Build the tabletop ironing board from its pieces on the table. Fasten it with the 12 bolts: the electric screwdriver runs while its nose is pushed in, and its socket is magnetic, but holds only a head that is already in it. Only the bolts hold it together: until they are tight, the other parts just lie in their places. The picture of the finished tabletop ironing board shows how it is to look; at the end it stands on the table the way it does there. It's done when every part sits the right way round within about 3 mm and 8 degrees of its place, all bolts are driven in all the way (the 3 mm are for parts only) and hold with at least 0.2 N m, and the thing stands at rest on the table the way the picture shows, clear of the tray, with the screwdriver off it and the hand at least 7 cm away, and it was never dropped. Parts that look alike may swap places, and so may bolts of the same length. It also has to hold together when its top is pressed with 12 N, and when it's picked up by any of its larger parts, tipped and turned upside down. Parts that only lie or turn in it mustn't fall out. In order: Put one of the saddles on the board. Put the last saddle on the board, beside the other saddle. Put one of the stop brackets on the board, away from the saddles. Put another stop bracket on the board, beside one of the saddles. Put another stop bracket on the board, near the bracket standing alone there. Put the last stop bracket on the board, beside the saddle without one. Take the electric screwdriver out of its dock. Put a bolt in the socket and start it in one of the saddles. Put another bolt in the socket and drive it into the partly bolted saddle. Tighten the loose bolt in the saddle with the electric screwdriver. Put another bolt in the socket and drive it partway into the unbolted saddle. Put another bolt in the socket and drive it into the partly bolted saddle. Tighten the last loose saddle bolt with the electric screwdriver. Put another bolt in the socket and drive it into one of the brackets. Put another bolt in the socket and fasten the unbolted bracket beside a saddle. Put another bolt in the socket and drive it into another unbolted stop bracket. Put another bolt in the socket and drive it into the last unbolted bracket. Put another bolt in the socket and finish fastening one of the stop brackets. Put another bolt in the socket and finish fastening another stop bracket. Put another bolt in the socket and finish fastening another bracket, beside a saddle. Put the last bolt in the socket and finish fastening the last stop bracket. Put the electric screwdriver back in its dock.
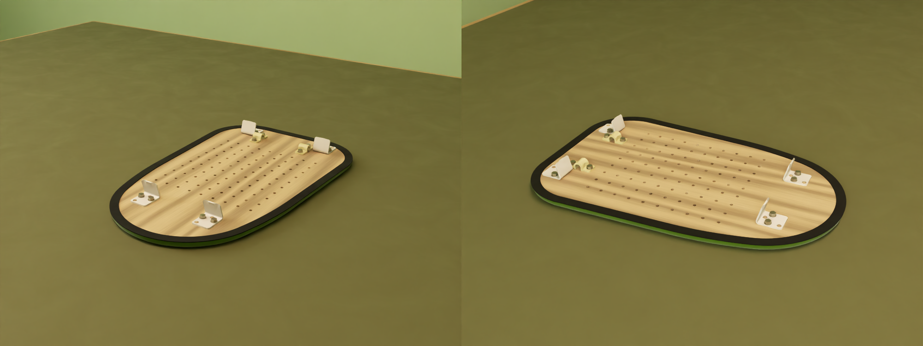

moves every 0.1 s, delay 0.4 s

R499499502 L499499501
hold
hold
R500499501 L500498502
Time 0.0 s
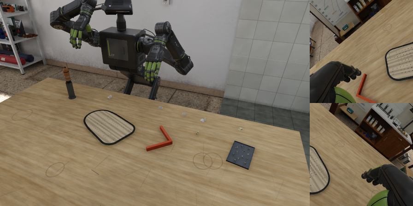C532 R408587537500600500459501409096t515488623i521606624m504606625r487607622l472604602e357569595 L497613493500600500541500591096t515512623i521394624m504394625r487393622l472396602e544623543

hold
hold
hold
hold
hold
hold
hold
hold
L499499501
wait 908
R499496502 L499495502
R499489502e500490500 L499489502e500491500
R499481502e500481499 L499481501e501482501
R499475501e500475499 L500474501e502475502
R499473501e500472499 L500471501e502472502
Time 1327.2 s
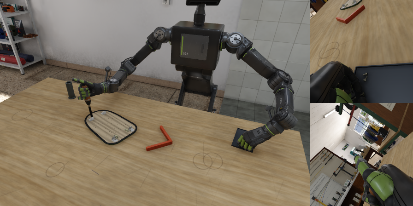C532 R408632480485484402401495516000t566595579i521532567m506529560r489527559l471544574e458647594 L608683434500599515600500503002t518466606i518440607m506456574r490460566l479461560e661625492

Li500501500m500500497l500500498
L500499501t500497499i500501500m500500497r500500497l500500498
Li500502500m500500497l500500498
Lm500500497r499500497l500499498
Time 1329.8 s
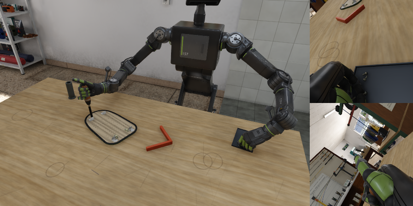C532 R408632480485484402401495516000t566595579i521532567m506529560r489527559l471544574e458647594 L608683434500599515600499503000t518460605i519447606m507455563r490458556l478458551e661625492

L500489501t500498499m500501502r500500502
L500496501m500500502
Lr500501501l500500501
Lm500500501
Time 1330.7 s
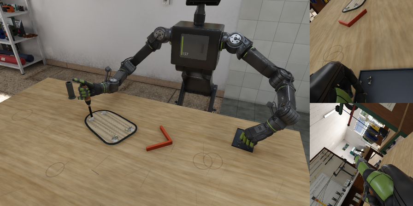C532 R408632480485484402401495516000t566595579i521532567m506529560r489527559l471544574e458647594 L608678433500599515600499503000t518460605i519447607m507456566r490459559l478459554e662623491

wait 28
Lt501498499
hold
hold
hold
hold
hold
Lt500498499
hold
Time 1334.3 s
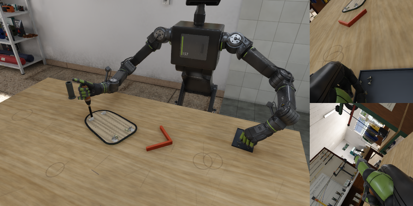C532 R408632480485484402401495516000t566595579i521532567m506529560r489527559l471544574e458647594 L608678433500599515600499503000t518460605i519447607m507456566r490459559l478459554e662623491

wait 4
R500498503499500500500 L498498502499498502500
R500498508496500500500 L490495504498496507500
R500497513493500500500 L481492506496493512500
R499497516492501499500 L469489508493488519500
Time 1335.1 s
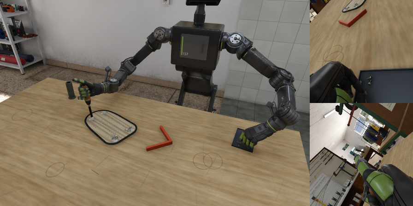C532 R408632480485484402401495516000t566595579i521532567m506529560r489527559l471544574e458647594 L608678433500599515600499503000t518460605i519447607m507456566r490459559l478459554e662623491

R499498516491501499500 L461487511493486523500
R498498516491501500500 L458486514498486523500
R498498516492500500500 L457486516503489520500
R499498516491500500500 L457487518509492517500
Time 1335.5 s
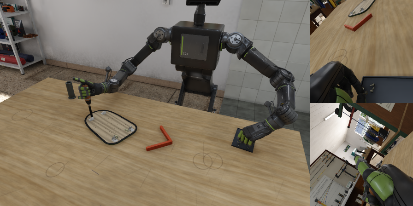C532 R408631483484478404402496517000t566595579i521532567m506529560r489527559l471544574e460649596 L602676435486599510599513510000t518460605i519447607m507456566r490459559l478459554e667625497

R500498516491501500500 L458488520514495513500
R500498514493501499500 L460489523518498509500
R500495510495500500500 L460488525521500506500
R500490506497500500500 L460487526524502504500
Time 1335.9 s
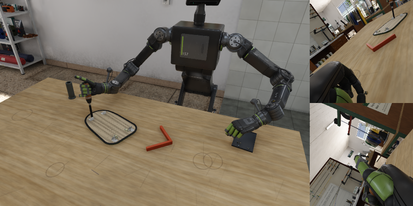C532 R408630490484465408402499518000t566595579i521532567m506529560r489527559l471544574e463652599 L583670441456589505587541528000t518460605i519447607m507456566r490459559l478459554e669630502

R501482502 L461487526527504502500e476508484
R503473498 L461487527529506501500
R509465495500499501500 L461488528530507500500
R521463493500498501500 L463487527531508501500
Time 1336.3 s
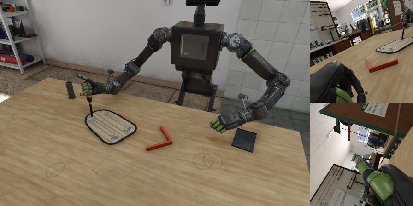C532 R408629495483457411402501519000t566595580i521532567m506529560r489527559l471544573e465653601 L565665452445579528581540543000t518460605i519447607m507456566r490459559l478459554e663632498

R532462491500498501500e493496494 L467487524529507502500
R536462489500498501500 L476490519522506501500
R535461488500497502500 L486493512514504501500
R534462487500497502500 L494496506507501501500
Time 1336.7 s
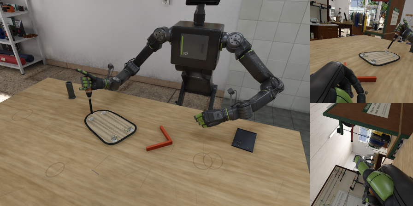C532 R410618493484456412402501518000t566595580i521532567m506529560r489527559l471544574e463651600 L548659466450558564585520549000t518460605i519447607m507456566r490459559l478459554e650636492

R534463487500497502500
R534462487500497501500
R534461488501497501500
R536462489501497502500
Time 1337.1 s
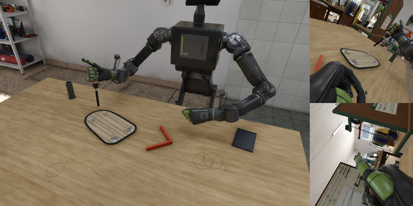C532 R424602488487456411401499515000t566595580i521532567m506529560r489527559l471544574e460649594 L539655473455536582589507546000t518460605i519447607m507456566r490459559l478459554e642639490

R539464490500497502500
R540468491500496502500
R542471492500496502500
R544473493499496502500
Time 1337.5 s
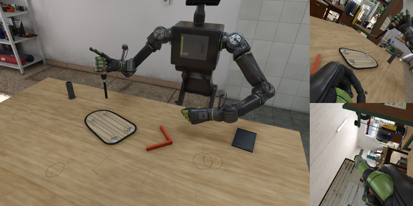C532 R439586482492456411401497511000t566595580i521532567m506529560r489527559l471544574e458647583 L539655473455536582588507546000t518460605i519447607m507456566r490459559l478459554e642639490

R545476495499496502500
R546482496500495502500
R546488496500495502500
R548494498499495502500
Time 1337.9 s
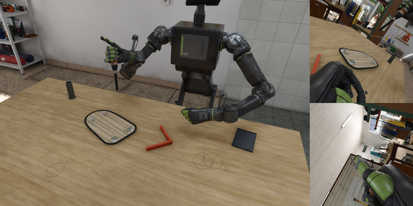C532 R456573477497456410400494506000t566595580i521532567m506529560r489527559l471544574e460645568 L539655473455536582588507546000t518460605i519447607m507456566r490459559l478459554e642639490

R550498501498495502500
R551500504498495502500e522506483
R551501506499494502500
R549503509499494503500
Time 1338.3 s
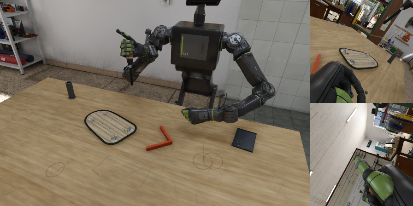C532 R476567474504455411400492499000t566595580i521532567m506529560r489527559l471544574e468645556 L539655473455536582588507546000t518460605i519447607m507456566r490459559l478459554e642639490

R547506512499494503500
R545507515499494503500
R545506517499493503500
R545506520498493503500
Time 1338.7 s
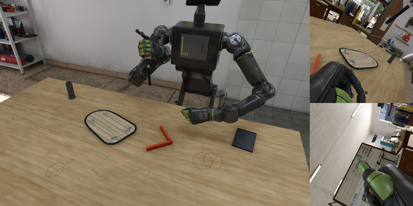C532 R499568475513454412401489491000t566595580i521532567m506529560r489527559l471544574e478648550 L539655473455536582588507546000t518460605i519447607m507456566r490459559l478459554e642639490

R545506523498493504500e519508500
R543507523499493504500
R538506520499494503500
R529504516499495502500
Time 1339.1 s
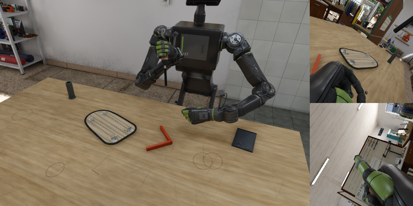C532 R519571481523453415403484483000t566595580i521532567m506529560r489527559l471544574e487653549 L539655473454536582588507546000t518460605i519447607m507456566r490459559l478459554e642639490

R519501512499497502500
R508500507
hold
R499499501
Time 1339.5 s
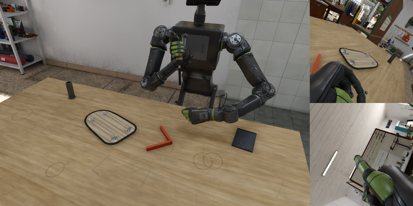C532 R538574489532453418405480475000t566595580i521532567m506529560r489527559l471544573e496656549 L539655473454536582588507546000t518460605i519447607m507456566r490459559l478459554e642639490

L500498501
hold
hold
hold
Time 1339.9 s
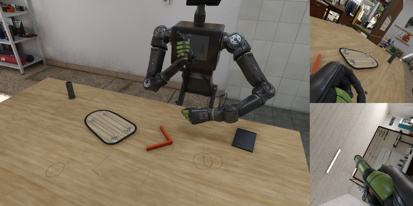C532 R541575491534452419406478473000t566595580i521532567m506529560r489527559l471544573e497657549 L539655473454536582588507546000t518460605i519447607m507456566r490459559l478459554e642639490

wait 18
Li500501500
hold
hold
Lt500499500i500502499
hold
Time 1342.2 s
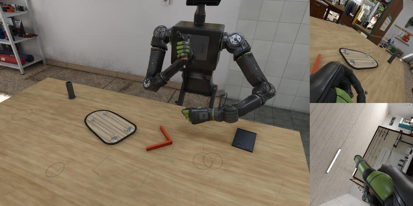C532 R541575491534452419406478473000t566595580i521532567m506529560r489527559l471544573e497657549 L539654473454536582588507546000t518460605i519447607m507456566r490459559l478459554e642639490

hold
hold
hold
hold
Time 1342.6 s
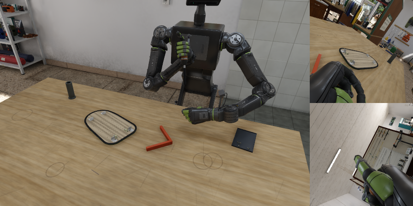C532 R541575491534452419406478473000t566595580i521532567m506529560r489527559l471544573e497657549 L539654473454536582588507546000t518459605i519447607m507456566r490459559l478459554e642639490

hold
hold
hold
hold
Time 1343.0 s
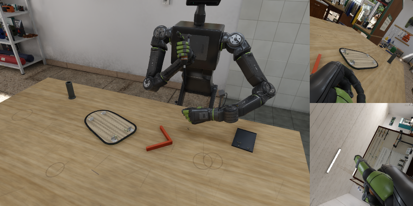C532 R541575491534452419406478473000t566595580i521532567m506529560r489527559l471544573e497657549 L539654473454536582588507546000t518459605i519447607m507456566r490459559l478459554e642639490

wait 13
R499497502 L499499502499501500500
R498494504 L498498503497504500500
R500499501 L500499501500499500500
L500499500502497500500
hold
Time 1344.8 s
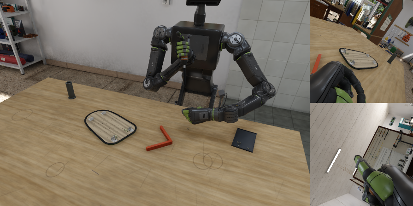C532 R541575491534453419406478473000t566595580i521532567m506529560r489527559l471544573e497657549 L539654473455536582589507546000t518459605i519447607m507456566r490459559l478459554e642639489

hold
hold
hold
L500499501
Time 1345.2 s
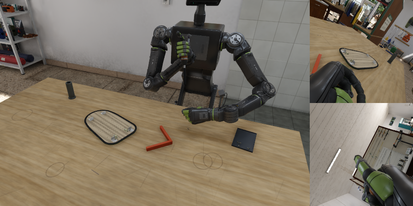C532 R541575491534452419406478473000t566595580i521532567m506529560r489527559l471544573e497657549 L539654473454535582588507547000t518459605i519447607m507456566r490459559l478459554e643639490

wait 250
R498499501 L500499502499501500500t500497499i500503499m500500501r500500501
R491502499501502500500 L499501502494503499500t501492496i502507496
R482505496503505499500 L499503502488506498500t501489494i502510494
R471508493505509499500 L499506501479509497500t501493495i501507495m500500501r500500501l501501501
R465510491506511499500 L500509501472511495500t500500499i499500499m500500504r500500502l500500502
R474506495504508499500 L500506502479508496500t500506501i499495501m500500506r500500504l501502503e501483489
